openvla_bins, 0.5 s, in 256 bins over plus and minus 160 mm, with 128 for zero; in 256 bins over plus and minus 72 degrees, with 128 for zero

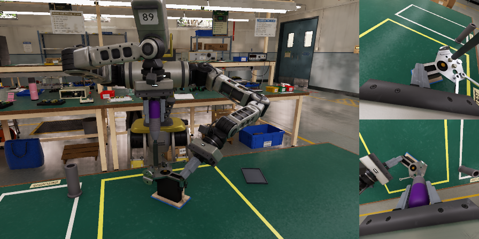R -79 -4 735, 0 96 28, -96 8 -27, 36. L 16 172 735, -67 70 -24, -53 -23 81, 0. Base. Camera 1234, -1 -96 -28

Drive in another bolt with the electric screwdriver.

128 128 128 128 128 128 60 128 128 128 128 128 128 0 128 128 128
